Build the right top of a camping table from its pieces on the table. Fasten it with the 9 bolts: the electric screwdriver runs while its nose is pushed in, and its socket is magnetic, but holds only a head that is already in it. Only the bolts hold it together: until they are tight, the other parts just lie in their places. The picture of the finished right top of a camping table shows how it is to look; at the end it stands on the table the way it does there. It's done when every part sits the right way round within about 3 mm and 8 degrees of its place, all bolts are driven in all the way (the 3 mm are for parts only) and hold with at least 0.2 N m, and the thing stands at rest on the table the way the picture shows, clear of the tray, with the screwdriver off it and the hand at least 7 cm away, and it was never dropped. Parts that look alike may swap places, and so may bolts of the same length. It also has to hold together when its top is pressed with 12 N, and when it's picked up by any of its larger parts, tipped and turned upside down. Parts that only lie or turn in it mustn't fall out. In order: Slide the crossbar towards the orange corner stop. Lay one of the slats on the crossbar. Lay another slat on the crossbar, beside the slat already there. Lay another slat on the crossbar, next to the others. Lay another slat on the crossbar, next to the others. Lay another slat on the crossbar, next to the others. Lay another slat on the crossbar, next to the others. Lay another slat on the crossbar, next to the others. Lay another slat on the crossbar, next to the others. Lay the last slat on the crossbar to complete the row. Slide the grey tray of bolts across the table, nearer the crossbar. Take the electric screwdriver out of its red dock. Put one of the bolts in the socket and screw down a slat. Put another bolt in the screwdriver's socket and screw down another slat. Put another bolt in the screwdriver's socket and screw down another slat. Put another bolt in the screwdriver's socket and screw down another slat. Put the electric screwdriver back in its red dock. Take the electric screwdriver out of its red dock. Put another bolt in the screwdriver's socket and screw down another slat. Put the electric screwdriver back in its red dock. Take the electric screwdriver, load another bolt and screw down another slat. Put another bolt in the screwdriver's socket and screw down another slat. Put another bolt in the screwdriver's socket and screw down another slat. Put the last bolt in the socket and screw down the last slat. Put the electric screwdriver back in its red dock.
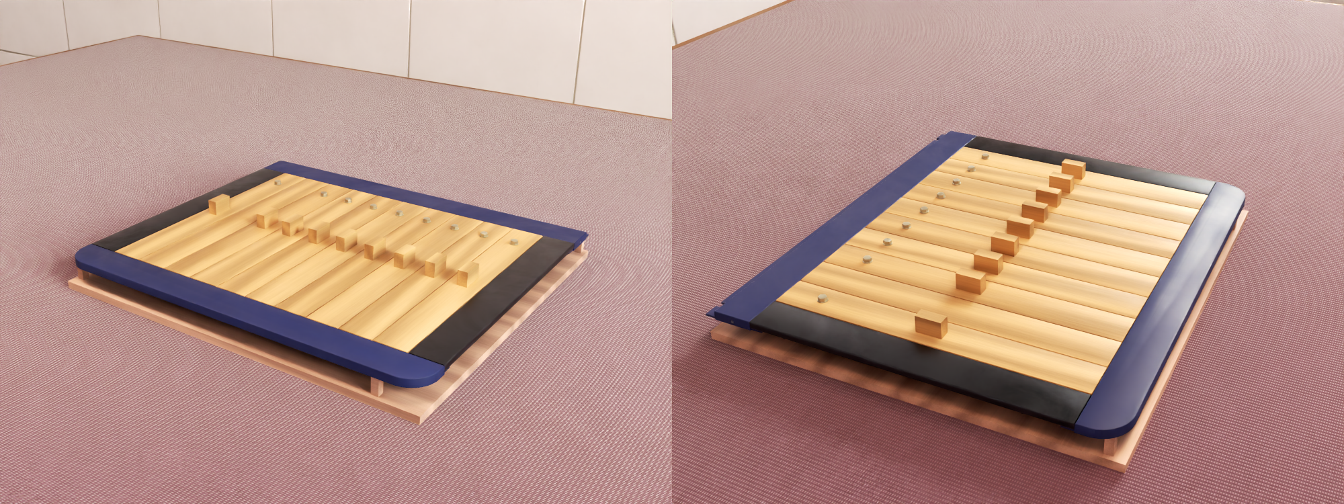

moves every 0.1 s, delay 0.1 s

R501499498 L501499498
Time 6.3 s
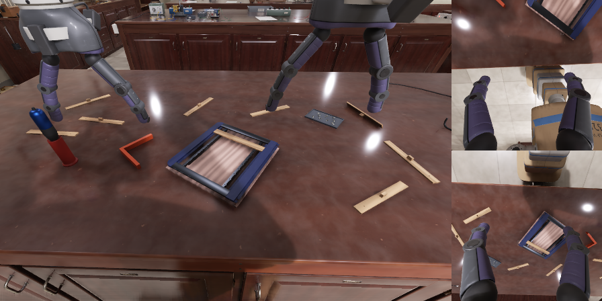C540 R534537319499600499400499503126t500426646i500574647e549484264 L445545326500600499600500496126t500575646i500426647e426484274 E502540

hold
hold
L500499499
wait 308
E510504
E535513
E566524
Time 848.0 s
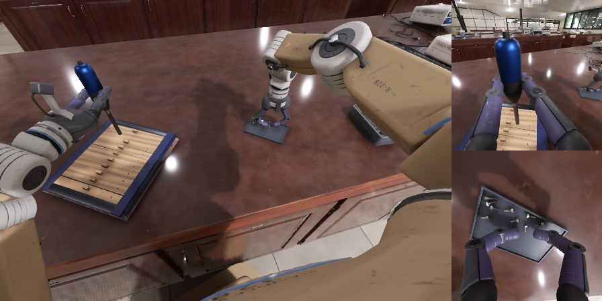C550 R542635391501600501600499499020t500481630i500518630e552546338 L429573351519510598598496481023t500495651i500455656e429602241 E472550

R500494497 Lt501445452i499572482
Lt501446453i499572482
Lt501445452i499572482
Lt501446453i499572482
Lt501445452i499572482
Lt501446453i499572482
Lt501445452i499572482
Lt501446453i499572482
Lt501445452i499572482
Lt501446453i499572482
Lt501445452i499572482
Lt501446453i499572482
Lt501445452i499572482
Lt501446453i499572482
Lt501445452i499572482
Lt501446453i499572482
Lt501445452i499572482
Lt501446453i499572482
Lt501445452i499572482
Lt501446453i499572482
Lt501445452i499572482
Lt501446453i499572482
Lt501445452i499572482
Lt501446453i499572482
Lt501445452i499572482
Lt501446453i499572482
Lt501445452i499572482
Lt501446453i499572482
Rt500503500i500497500 Lt501445452i499572482
R500499497t500503499i500497499 Lt501446453i499572482
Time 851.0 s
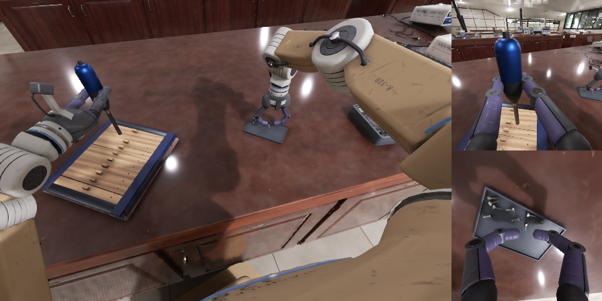C550 R542633391501600501600499499020t500481630i500518630e552545338 L429573351519510598598496481023t500495651i500455656e429602241 E472550

R499500497500502500500t500506497i500492496 Lt501445452i499572482
R499501497500503500500t500508496i500487493 Lt501446453i499572482
R499502497i500490495 Lt501445452i499572482
R500502497500501500500t500497503i500505504 Lt501446453i499572482
R500502496t500494504 Lt501445452i499572482
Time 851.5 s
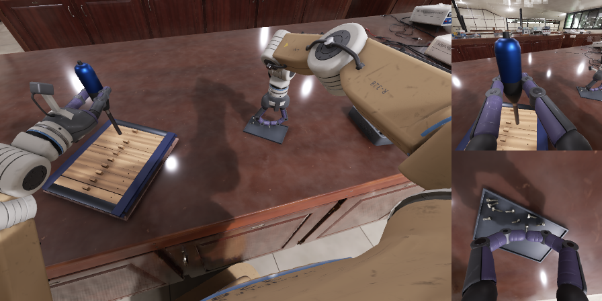C550 R541635391501600501600499497000t500490626i500506625e551547337 L429573351519510598598496481023t500495651i500455656e429602241 E472550

R500501497 Lt501446453i499572482
R500501497 Lt501445452i499572482
R500500497 Lt501446453i499572482
R500500496 Lt501445452i499572482
Lt501446453i499572482
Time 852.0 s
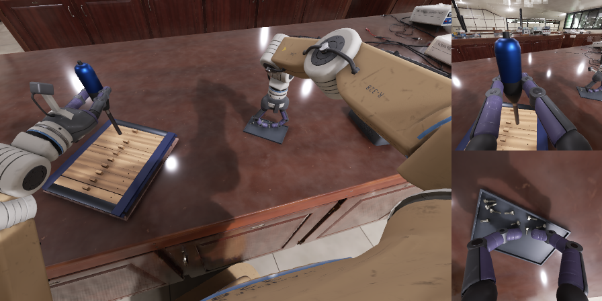C550 R541637391501600501600499496014t500484630i500514631e550549337 L429573351519510598598496481023t500495651i500455656e430602241 E472550

R500499496 Lt501445452i499572482
R500500497 Lt501446453i499572482
Ri500501500 Lt501445452i499572482
R500497497 Lt501446453i499572482
Lt501445452i499572482
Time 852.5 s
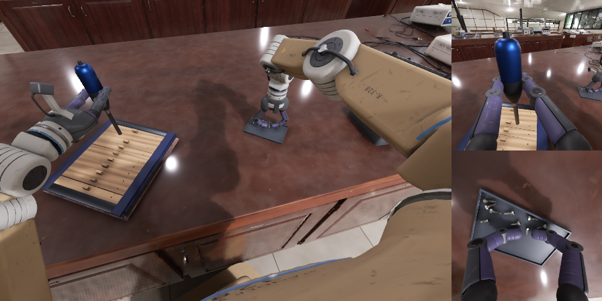C550 R541637391501600501600499496014t500485630i500515630e550549337 L429573351519510598598496481023t500495651i500455656e430602241 E472550

Lt501446453i499572482
R500498496 Lt501445452i499572482
Lt501446453i499572482
Lt501445452i499572482
Lt501446453i499572482
Lt501445452i499572482
Lt501446453i499572482
Lt501445452i499572482
R501499496 Lt501446453i499572482
R501502496 Lt501445452i499572482
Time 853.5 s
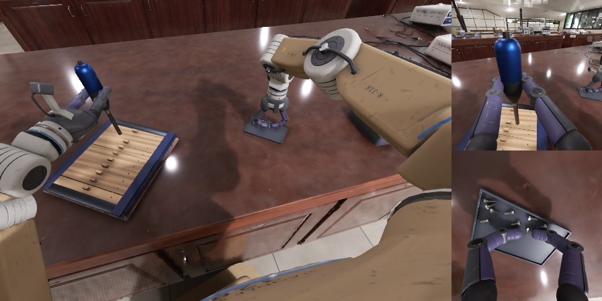C550 R541637391501600501600499496014t500484630i500515630e550549337 L429573351519510598598496481023t500495651i500455656e429602241 E472550

R501505497t500502499i500497499 Lt501446453i499572482
R500506497t500506497i500491496 Lt501445452i499572482
Rt500509496i500487493 Lt501446453i499572482
Ri500488494 Lt501445452i499572482
R502503496t500505500i500493498 Lt501446453i499572482
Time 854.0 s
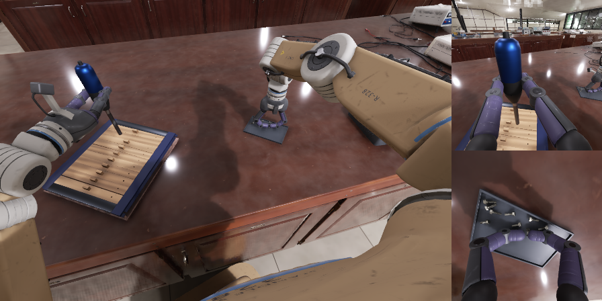C550 R541638391501600501600499496000t500491625i500507625e549551337 L429573351519510598598496481023t500495651i500455656e430602242 E472550

R502504496t500502502i500495500 Lt501445452i499572482
Rt500501502i500497501 Lt501446453i499572482
R502505496t500499503i500499502 Lt501445452i499572482
Rt500501502i500498501 Lt501446453i499572482
R502506496 Lt501445452i499572482
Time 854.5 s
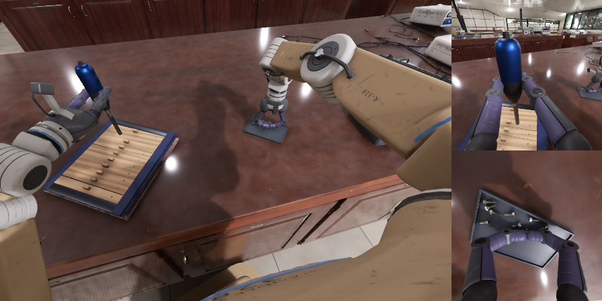C550 R541638392501600501600500496000t500492625i500507626e549551337 L429573352519510598598496481023t500495651i500455656e430602242 E472550

Rt500503500i500494498 Lt501446453i499572482
Rt500504500i500492497 Lt501445452i499572482
R502505496t500506500i500491497 Lt501446453i499572482
Lt501445452i499572482
Rt500505499 Lt501446453i499572482
Rt500505499 Lt501445452i499572482
Lt501446453i499572482
Lt501445452i499572482
Lt501446453i499572482
Lt501445452i499572482
Lt501446453i499572482
Ri500490496 Lt501445452i499572482
Rt500510495i500483490 Lt501446453i499572482
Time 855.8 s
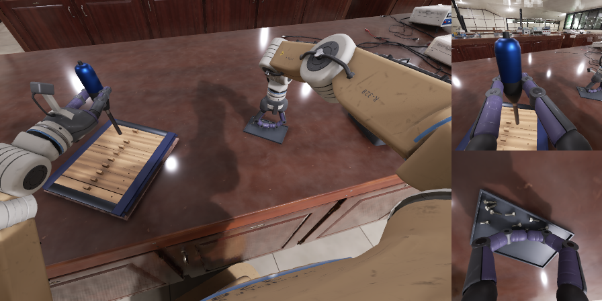C550 R541638392501600501600499496000t500492626i500507626e549551337 L429573352519510598598496481023t500495651i500455656e430602242 E472550

R502504496t500512494i500481488 Lt501445452i499572482
R502503496 Lt501446453i499572482
R502502496 Lt501445452i499572482
R502501496 Lt501446453i499572482
R502500496i500480487 Lt501445452i499572482
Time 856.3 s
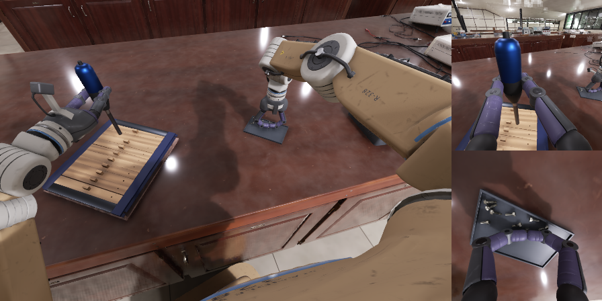C550 R541638391501600501600499496000t500493626i500507627e549550337 L429573351519510598598496481023t500495651i500455656e430602242 E472550

Rt500512493 Lt501446453i499572482
R502500496 Lt501445452i499572482
Lt501446453i499572482
Lt501445452i499572482
Rt500510494i500483488 Lt501446453i499572482
